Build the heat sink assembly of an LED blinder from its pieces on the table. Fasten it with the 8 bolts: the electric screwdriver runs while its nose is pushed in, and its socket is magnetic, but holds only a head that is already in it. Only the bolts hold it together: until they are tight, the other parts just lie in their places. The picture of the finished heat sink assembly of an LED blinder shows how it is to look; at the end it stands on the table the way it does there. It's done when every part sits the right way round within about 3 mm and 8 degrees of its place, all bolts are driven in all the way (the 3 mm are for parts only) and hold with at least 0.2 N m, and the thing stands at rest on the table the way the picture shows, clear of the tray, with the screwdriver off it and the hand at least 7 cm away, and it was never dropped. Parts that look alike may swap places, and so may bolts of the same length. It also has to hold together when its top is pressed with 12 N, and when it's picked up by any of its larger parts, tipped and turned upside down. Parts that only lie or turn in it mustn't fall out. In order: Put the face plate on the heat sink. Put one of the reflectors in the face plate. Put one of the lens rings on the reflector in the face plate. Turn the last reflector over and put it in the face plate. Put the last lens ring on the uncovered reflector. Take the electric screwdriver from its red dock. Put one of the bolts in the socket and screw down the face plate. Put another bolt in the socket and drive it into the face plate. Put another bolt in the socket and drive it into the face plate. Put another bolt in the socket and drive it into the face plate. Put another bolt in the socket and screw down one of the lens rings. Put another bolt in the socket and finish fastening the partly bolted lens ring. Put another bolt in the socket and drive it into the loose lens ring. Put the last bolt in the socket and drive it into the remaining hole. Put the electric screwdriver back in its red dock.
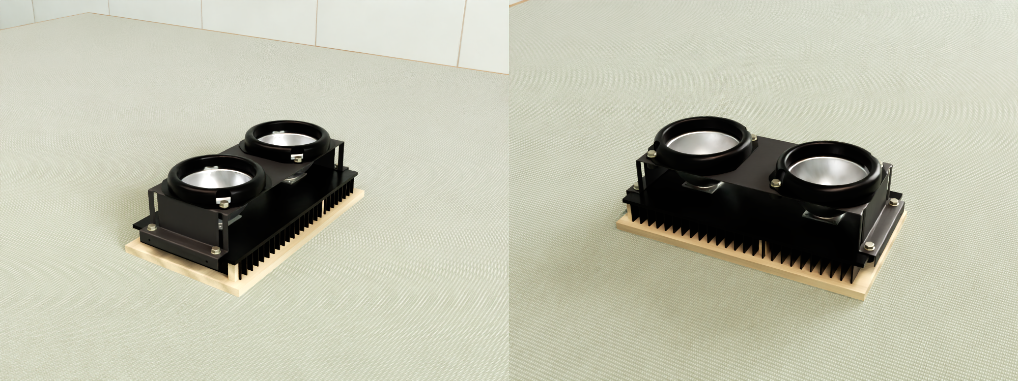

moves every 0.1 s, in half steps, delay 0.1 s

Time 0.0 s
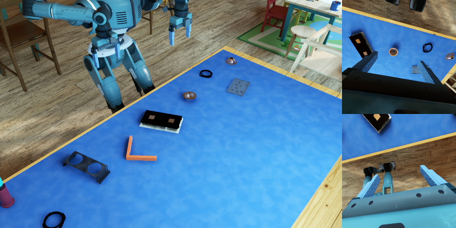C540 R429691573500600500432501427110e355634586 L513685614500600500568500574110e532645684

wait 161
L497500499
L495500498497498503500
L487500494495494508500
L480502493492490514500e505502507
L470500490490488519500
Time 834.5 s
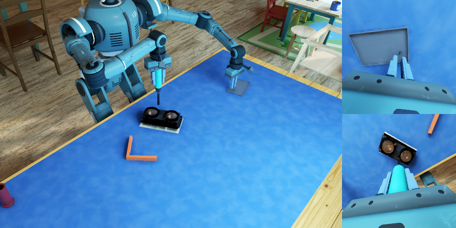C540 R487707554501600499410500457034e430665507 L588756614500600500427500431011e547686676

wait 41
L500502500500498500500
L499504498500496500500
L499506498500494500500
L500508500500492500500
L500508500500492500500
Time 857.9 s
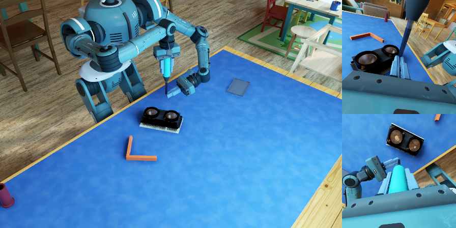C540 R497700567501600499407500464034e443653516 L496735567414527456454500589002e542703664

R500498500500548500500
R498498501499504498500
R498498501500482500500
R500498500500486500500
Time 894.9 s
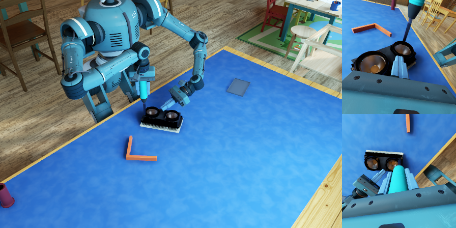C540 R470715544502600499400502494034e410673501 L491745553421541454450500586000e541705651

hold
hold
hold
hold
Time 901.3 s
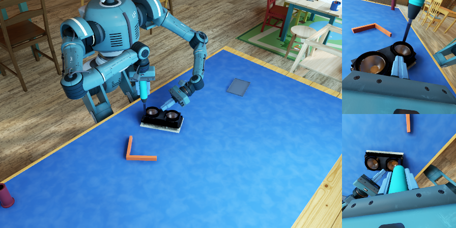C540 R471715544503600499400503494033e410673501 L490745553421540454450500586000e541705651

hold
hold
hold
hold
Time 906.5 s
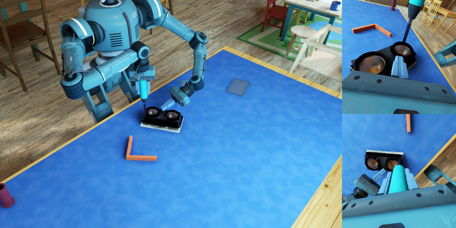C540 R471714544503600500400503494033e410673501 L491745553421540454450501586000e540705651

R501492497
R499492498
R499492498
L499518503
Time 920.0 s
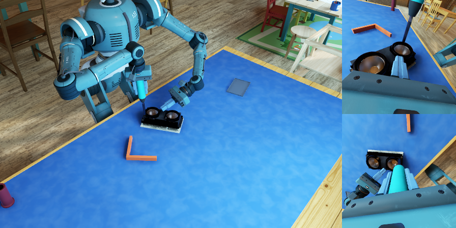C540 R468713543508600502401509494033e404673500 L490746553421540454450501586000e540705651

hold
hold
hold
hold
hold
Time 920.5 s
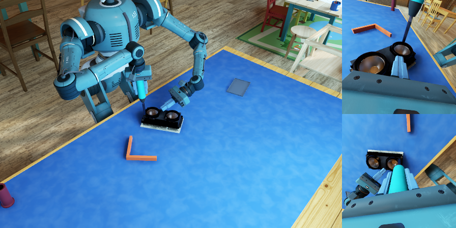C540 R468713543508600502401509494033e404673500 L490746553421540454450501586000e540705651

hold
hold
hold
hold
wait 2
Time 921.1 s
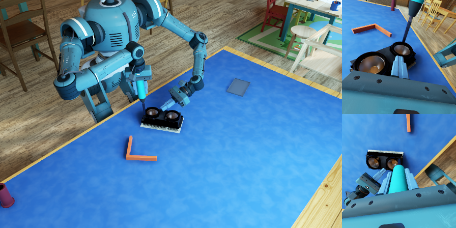C540 R468713543508600502401509494033e404673500 L490746553421540454450501586000e540705651

hold
hold
hold
hold
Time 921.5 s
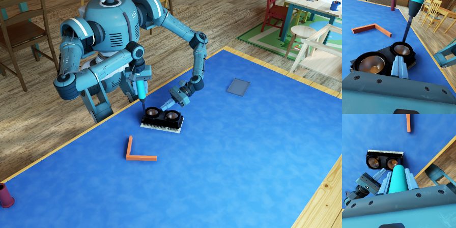C540 R468713543508600502401509494033e404673500 L490746553421540454450501586000e540705651

hold
R502494499
R502490499
R506486498500500504500
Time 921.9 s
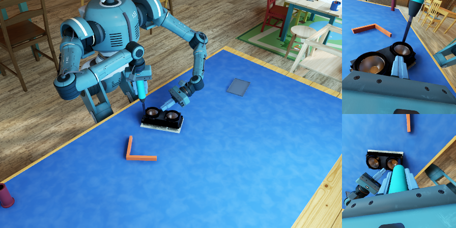C540 R468713543508600502401508494033e404673500 L490746553421540454450501586000e540705651

R509486496497500508500
R513488495497500508500
R512492493497500508500
R510494494498500507500
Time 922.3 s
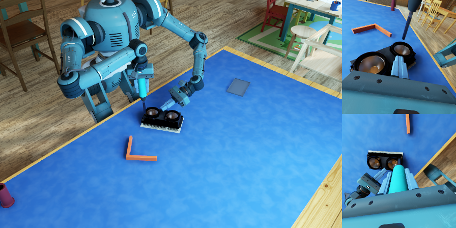C540 R470711543505600500400505494033e408671500 L490746553421540454450501586000e540705651

R507494495498500505500
hold
hold
hold
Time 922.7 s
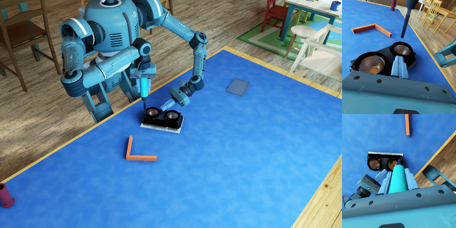C540 R471710542501600499400500494033e411670501 L490746553421540453450501586000e540705651

hold
hold
hold
hold
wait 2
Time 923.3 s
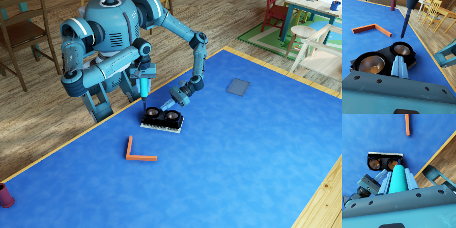C540 R471710542501600499400501494033e411670501 L490746553421540453450501586000e540705651

hold
hold
hold
hold
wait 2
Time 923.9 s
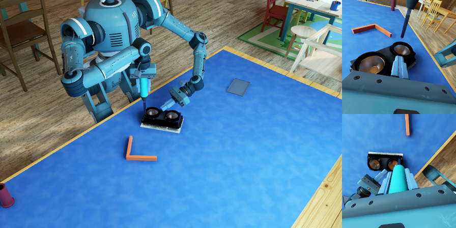C540 R471710542501600499400501494033e411670501 L490746553421540453450501586000e540705651

hold
hold
hold
hold
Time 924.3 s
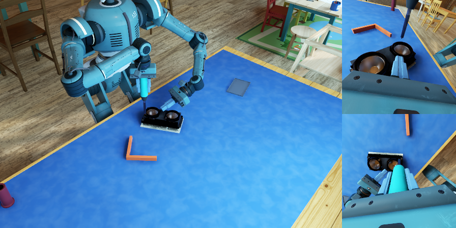C540 R471710542501600499400501494033e411670501 L490746553421540453450501586000e540705651

hold
hold
hold
hold
hold
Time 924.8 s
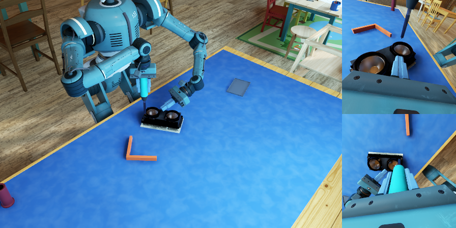C540 R471710542501600499400501494033e411670501 L490746553421540453450501586000e540705651

hold
hold
hold
hold
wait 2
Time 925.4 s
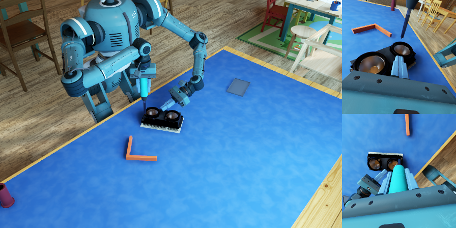C540 R471710542501600499400501494033e411670501 L490746553421540453450501586000e540705651

hold
hold
hold
hold
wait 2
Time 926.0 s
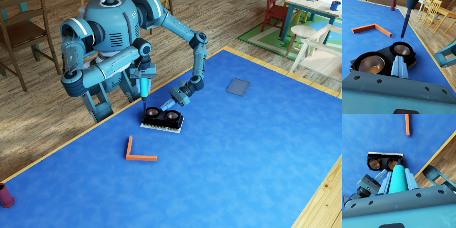C540 R471710542501600499400501494033e411670501 L490746553421540453450501586000e540705651

hold
hold
hold
hold
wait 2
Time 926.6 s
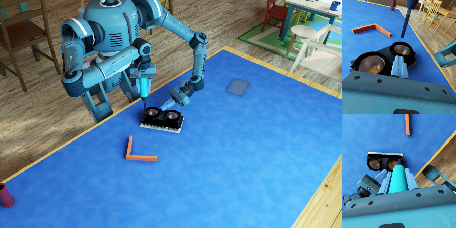C540 R471710542501600499400501494033e411670501 L490746553421540453450501586000e540705651

hold
hold
hold
hold
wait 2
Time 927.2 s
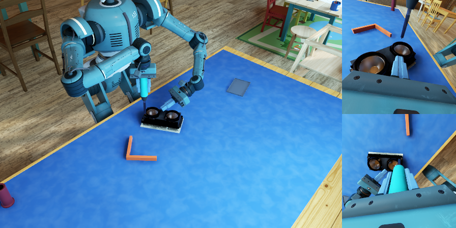C540 R471710542501600499400501494033e411670501 L490746553421540453450501586000e540705651

hold
hold
hold
hold
hold
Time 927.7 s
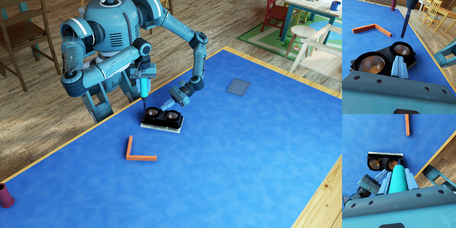C540 R471710542501600499400501494033e411670501 L490746553421540453450501586000e540705651

hold
hold
hold
hold
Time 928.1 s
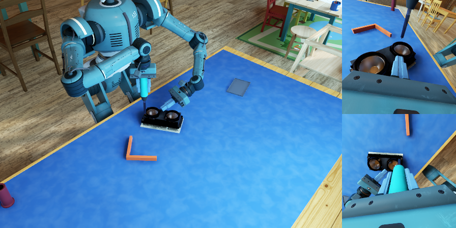C540 R471710542501600499400501494033e411670501 L490746553421540453450501586000e540705651

hold
hold
hold
hold
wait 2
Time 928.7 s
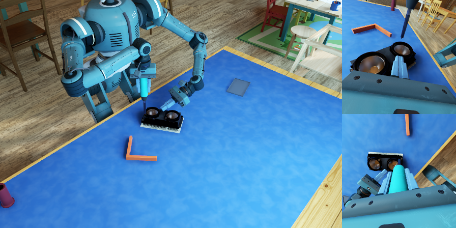C540 R471710542501600499400501494033e411670501 L490746553421540453450501586000e540705651

hold
hold
hold
hold
hold
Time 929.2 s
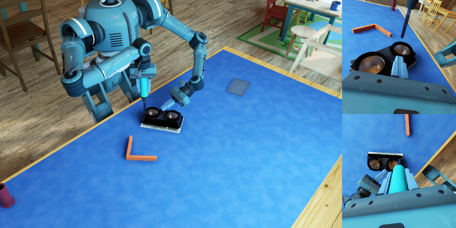C540 R471710542501600499400501494033e411670501 L490746553421540453450501586000e540705651

hold
hold
hold
hold
hold
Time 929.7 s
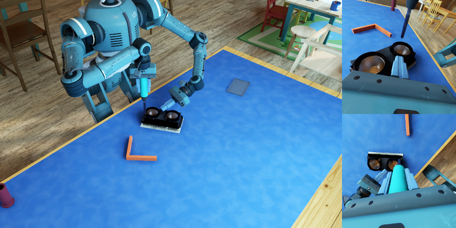C540 R471710542501600499400501494033e411670501 L490746553421540453450501586000e540705651

hold
hold
hold
hold
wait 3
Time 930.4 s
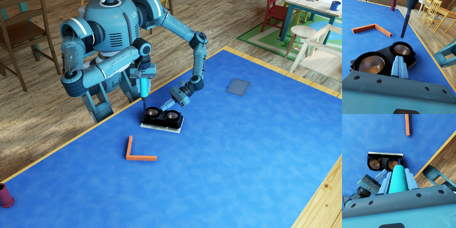C540 R471710542501600499400501494033e411670501 L490746553421540453450501586000e540705651

hold
hold
hold
hold
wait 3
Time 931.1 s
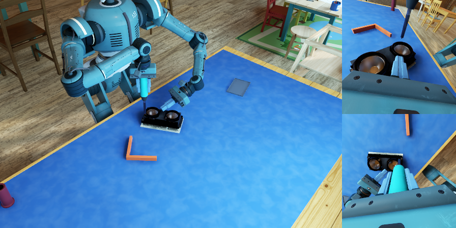C540 R471710542501600499400501494033e411670501 L490746553421540453450501586000e540705651

hold
hold
hold
hold
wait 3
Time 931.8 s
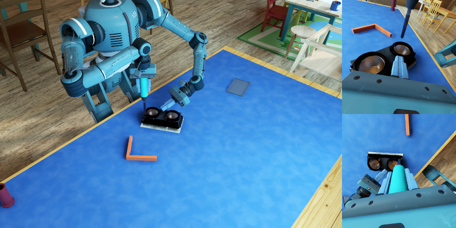C540 R471710542501600499400501494033e411670501 L490746553421540453450501586000e540705651

hold
hold
hold
hold
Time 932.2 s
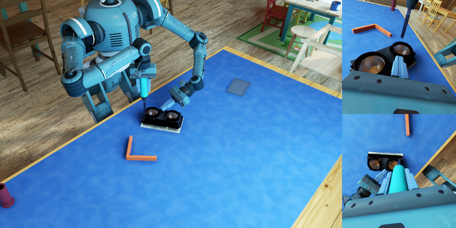C540 R471710542501600499400501494033e411670501 L490746553421540453450501586000e540705651

hold
hold
hold
hold
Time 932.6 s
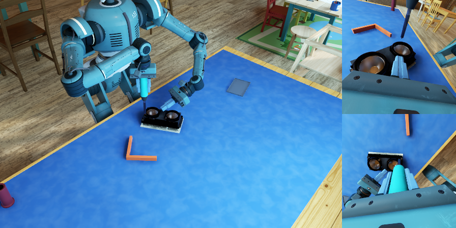C540 R471710542501600499400501494033e411670501 L490746553421540453450501586000e540705651

hold
hold
hold
hold
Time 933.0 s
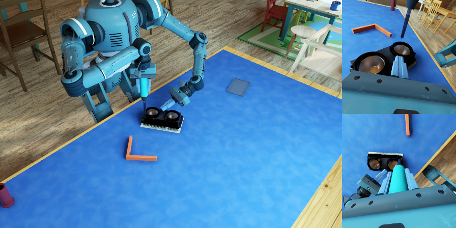C540 R471710542501600499400501494033e411670501 L490746553421540453450501586000e540705651

hold
hold
hold
hold
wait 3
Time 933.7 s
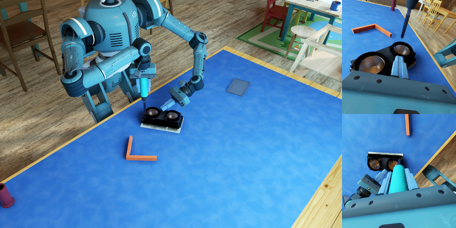C540 R471710542501600499400501494033e411670501 L490746553421540453450501586000e540705651

hold
R500496500e499490498 L501514504
R500492500 L501508504e503500503
R500480500e497472499 L501494504
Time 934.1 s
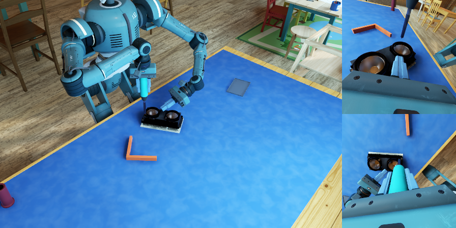C540 R471710542501600499400500494033e411670500 L490746553421540453450501586000e541706651

R502464499e500462500 L501472502e508476503
R507454506 L499442503500500500500
R520436518e527450509 L504416511499500503500
R537430531e546434519 L512410525497502508514
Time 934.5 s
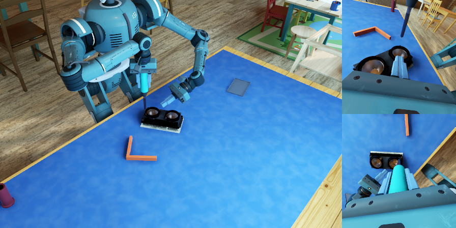C540 R472702542500600499400500495033e412664500 L491737554421540454449500586000e542702652

R551442543 L520436552492506514512
R562456551e569442535 L526476561489508517500
R568464555e572444543 L524522551491508516500
R572466558 L514548531494506511500
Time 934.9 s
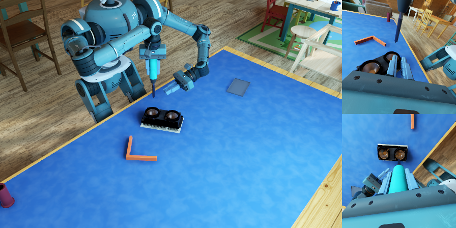C540 R484690552500600499400500494033e424651506 L495727564416531455453500588012e545699662

R572472560 L506546515498502505500
R570476559 L500528504
R563478553
R550482541 L498504501
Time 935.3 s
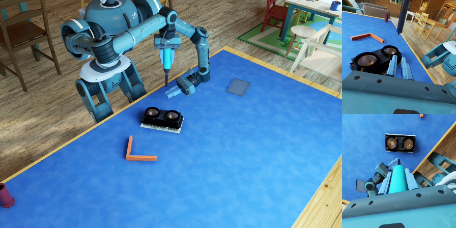C540 R497686563500600499400500495033e440645517 L496735567414527456454500589012e542704665

R534490528
R519494516
hold
R501498502
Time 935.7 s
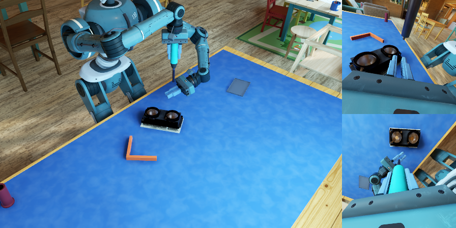C540 R505683569500600499400500494033e448643524 L496735567414527456454500589012e542704665

hold
hold
hold
hold
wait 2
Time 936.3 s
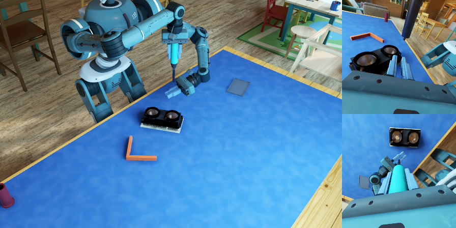C540 R505683569501600499400500494033e448643524 L496735567415527456454500589012e542704665

hold
hold
hold
hold
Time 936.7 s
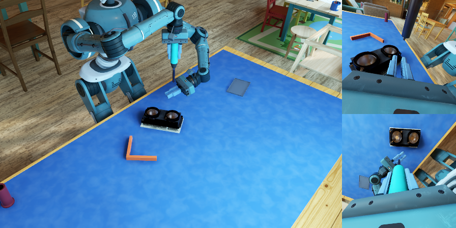C540 R505683569501600499400500494033e448643524 L496735567415527456454500589012e542704665

hold
hold
hold
hold
hold
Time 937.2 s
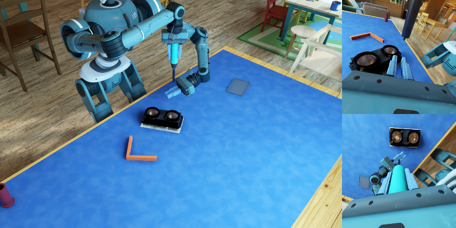C540 R505683569501600499400500494033e448643524 L496735567415527456454500589012e542704665

hold
hold
hold
hold
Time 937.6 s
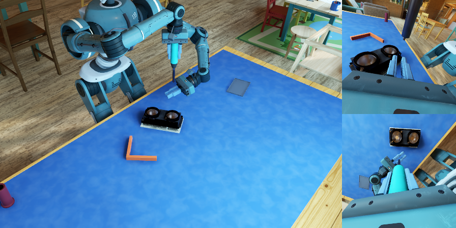C540 R505683569501600499400500494033e448643524 L496735567415527456454500589012e542704665

hold
hold
hold
hold
